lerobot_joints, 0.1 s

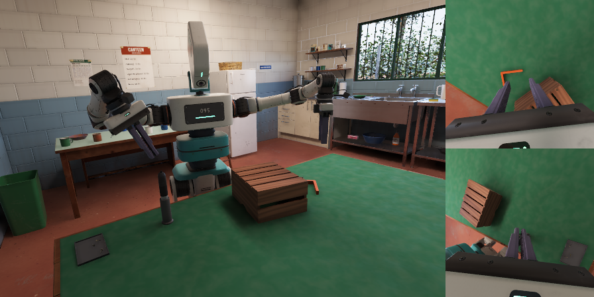R joints 99 47 -71 63 -70 108 6, 531 -288 330, -3 43 -90, 32 -85 -42, 6. L joints 112 68 -96 83 97 -105 -104, 460 460 269, 0 0 -100, 86 -50 0, 53. Torso joints 331. Base. Camera 1371 -314 555, -92 30 -26, 32 95 -5
{"right_j1.pos": 99.2, "right_j2.pos": 46.8, "right_j3.pos": -71.4, "right_j4.pos": 62.9, "right_j5.pos": -69.7, "right_j6.pos": 107.9, "right_j7.pos": 6.5, "right_grip.pos": 5, "left_j1.pos": 112.4, "left_j2.pos": 67.8, "left_j3.pos": -96.1, "left_j4.pos": 83.3, "left_j5.pos": 96.7, "left_j6.pos": -105.4, "left_j7.pos": -104.0, "left_grip.pos": 41, "t1.pos": 330.8, "forward.pos": 0.0, "left.pos": 0.0, "turn_left.pos": 0.0}

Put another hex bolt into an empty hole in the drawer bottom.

{"right_j1.pos": 99.0, "right_j2.pos": 42.5, "right_j3.pos": -69.1, "right_j4.pos": 63.0, "right_j5.pos": -67.4, "right_j6.pos": 105.7, "right_j7.pos": 6.3, "right_grip.pos": 0, "left_j1.pos": 112.3, "left_j2.pos": 67.8, "left_j3.pos": -96.1, "left_j4.pos": 83.3, "left_j5.pos": 96.7, "left_j6.pos": -105.4, "left_j7.pos": -104.0, "left_grip.pos": 41, "t1.pos": 330.9, "forward.pos": 0.0, "left.pos": 0.0, "turn_left.pos": 0.0}
